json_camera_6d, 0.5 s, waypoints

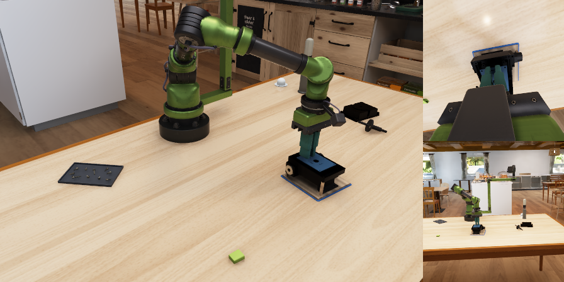R 254 28 943, 0 88 48, 83 -27 48, 9. Camera 553, 0 -88 -48
{"arm": {"position": [0.254, 0.028, 0.943], "rotation": [-0.551, -0.404, 0.730, 0.834, -0.265, 0.483], "gripper": 0.009}}

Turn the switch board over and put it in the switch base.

{"arm": {"position": [0.254, 0.038, 0.949], "rotation": [-0.551, -0.404, 0.730, 0.834, -0.265, 0.483], "gripper": 0.007}}
